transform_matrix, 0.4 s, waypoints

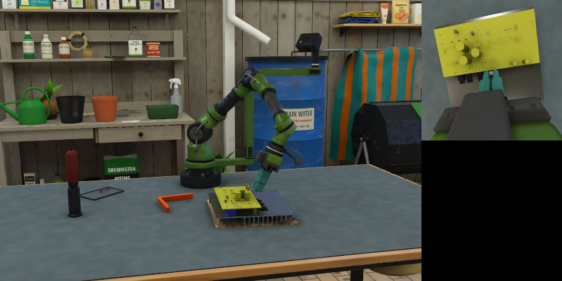R 399 128 85, -3 -41 -91, -100 7 0, 8. Camera 1863 -316 510, -97 19 -17, 19 98 -1
matrix: -0.066 -0.997 -0.031 0.399 -0.910 0.073 -0.407 0.128 0.408 0.001 -0.913 0.085; gripper: 0.008

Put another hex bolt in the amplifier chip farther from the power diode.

matrix: -0.082 -0.996 -0.039 0.400 -0.896 0.090 -0.435 0.140 0.437 -0.001 -0.900 0.061; gripper: 0.000
